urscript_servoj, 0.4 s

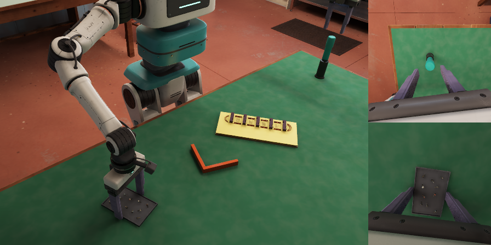R joints 80 62 -109 69 -84 62 -14, 473 -503 15, -1 0 -100, 33 -94 0, 96. L joints 79 80 -62 64 -100 104 -100, 397 650 254, 0 0 -100, 99 14 0, 64. Torso joints 382. Base. Camera 1063 -785 854, -59 50 -63, 63 77 1
servoj([1.3918, 1.0906, -1.8970, 1.1956, -1.4658, 1.0907, -0.2488]) # right
rq_move(64) # right
servoj([1.3815, 1.3883, -1.0868, 1.1128, -1.7409, 1.8217, -1.7374]) # left
rq_move(127) # left
set_torso([0.382])
set_base([0.000, 0.000, 0.0000])

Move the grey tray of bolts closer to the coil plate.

servoj([1.4610, 1.1583, -1.8972, 1.3775, -1.5312, 1.1468, -0.0693]) # right
rq_move(84) # right
servoj([1.3806, 1.3895, -1.0871, 1.1114, -1.7395, 1.8207, -1.7396]) # left
set_base([0.000, 0.000, -0.0001])
